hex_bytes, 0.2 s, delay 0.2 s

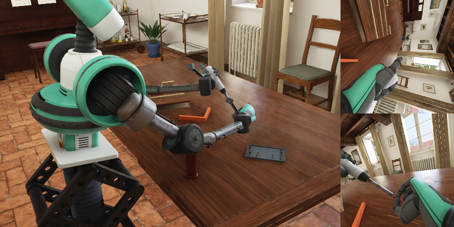R 273 634 1373, -31 50 81, 81 -31 50, 0, tips 18 41 105, 19 53 107, 7 45 63, -10 43 56, -22 42 51. L 202 444 1501, 65 -40 64, 38 -56 -73, 0, tips 68 -94 79, 21 -36 78, 5 -29 67, -11 -27 63, -27 -33 69. Base. Camera 706, -2 41 91, 100 4 0

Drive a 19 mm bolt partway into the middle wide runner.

803814804800800800FFF800800800800800800800800800800800800800800800800800800800800800FFF800800800800800800800800800800800800800800800800800800
